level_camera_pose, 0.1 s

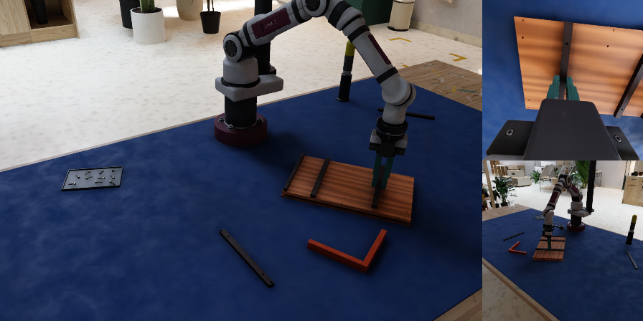R 354 612 884, 0 100 0, -93 0 36, 12. Camera 653, 0 53 85, 100 -1 0
R589653471500600500407500536012

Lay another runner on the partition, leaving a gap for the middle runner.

R588654471500600500407500536000
